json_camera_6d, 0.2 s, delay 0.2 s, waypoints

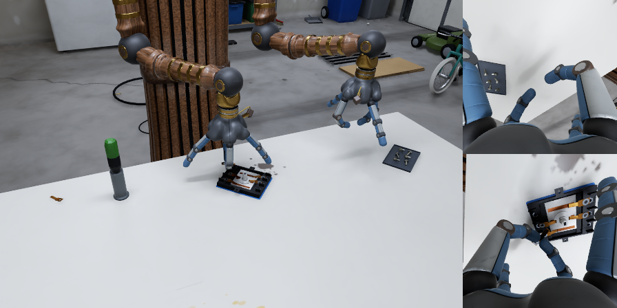R -12 32 1185, -2 83 55, 9 55 -83, 4, tips 0 -12 162, 133 0 168, 0 11 161, -132 0 168. L 420 -98 1261, -1 83 56, -93 19 -30, 33, tips 0 26 163, 145 0 158, 0 -26 163, -145 0 159. Base. Camera 745, 1 -83 -56
{"right": {"position": [-0.012, 0.032, 1.185], "rotation": [0.996, -0.037, 0.087, 0.093, 0.550, -0.830], "gripper": 0.004, "thumb": [0.000, -0.012, 0.162], "index": [0.133, 0.000, 0.168], "middle": [0.000, 0.011, 0.161], "ring": [-0.132, 0.000, 0.168]}, "left": {"position": [0.420, -0.098, 1.261], "rotation": [0.357, 0.522, -0.774, -0.934, 0.190, -0.302], "gripper": 0.033, "thumb": [0.000, 0.026, 0.163], "index": [0.145, 0.000, 0.158], "middle": [0.000, -0.026, 0.163], "ring": [-0.145, 0.000, 0.159]}, "base": [0.000, 0.000, 0.000]}

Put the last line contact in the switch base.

{"right": {"position": [0.016, 0.030, 1.210], "rotation": [0.932, 0.209, -0.296, -0.363, 0.512, -0.779], "gripper": 0.001, "thumb": [0.000, -0.012, 0.162], "index": [0.132, 0.000, 0.168], "middle": [0.000, 0.009, 0.159], "ring": [-0.132, 0.000, 0.168]}, "left": {"position": [0.420, -0.097, 1.261], "rotation": [0.357, 0.522, -0.774, -0.934, 0.190, -0.303], "gripper": 0.032, "thumb": [0.000, 0.026, 0.163], "index": [0.145, 0.000, 0.158], "middle": [0.000, -0.025, 0.163], "ring": [-0.147, 0.000, 0.157]}, "base": [0.000, 0.000, -0.001]}
